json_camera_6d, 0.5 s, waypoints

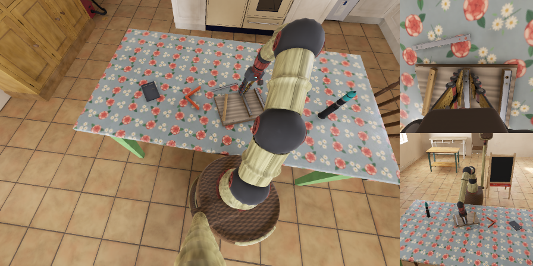R 282 -271 1013, -18 43 89, 96 -13 25, 18. Base. Camera 1623, 0 -40 -92
{"arm": {"position": [0.282, -0.271, 1.013], "rotation": [-0.222, -0.894, 0.389, 0.959, -0.127, 0.255], "gripper": 0.018}, "base": [0.000, 0.000, 0.000]}

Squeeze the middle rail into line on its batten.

{"arm": {"position": [0.282, -0.271, 1.013], "rotation": [-0.221, -0.894, 0.388, 0.958, -0.125, 0.257], "gripper": 0.013}, "base": [0.000, 0.000, 0.000]}
